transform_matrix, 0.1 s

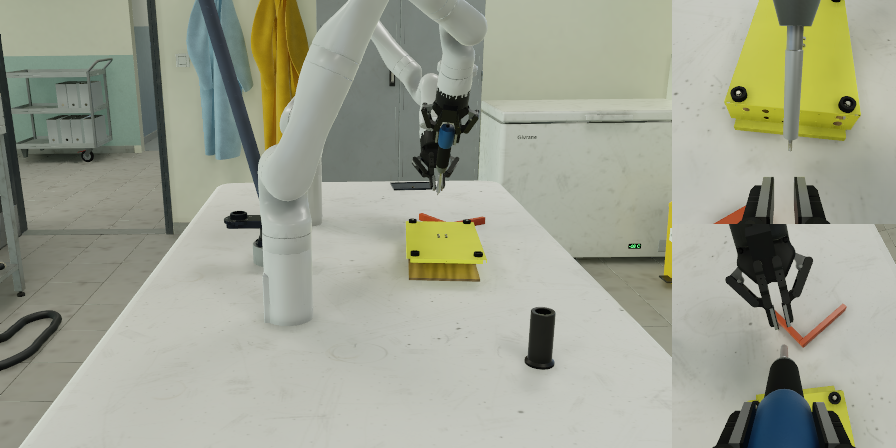R 415 94 1045, -1 55 -83, 98 -18 -13, 37. L 418 257 893, 0 -70 -71, -100 -2 2, 13. Camera 166 -1569 1303, -1 96 -28, 100 1 -1
right matrix: 0.222 0.975 -0.006 0.415 0.813 -0.182 0.554 0.094 0.539 -0.127 -0.833 1.045; gripper: 0.037
left matrix: 0.029 -1.000 0.001 0.418 -0.710 -0.021 -0.704 0.257 0.704 0.020 -0.710 0.893; gripper: 0.013

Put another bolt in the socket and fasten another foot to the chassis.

right matrix: 0.181 0.984 -0.004 0.404 0.856 -0.155 0.493 0.061 0.484 -0.092 -0.870 1.055; gripper: 0.000
left matrix: 0.167 -0.986 0.005 0.416 -0.721 -0.125 -0.681 0.284 0.672 0.111 -0.732 0.898
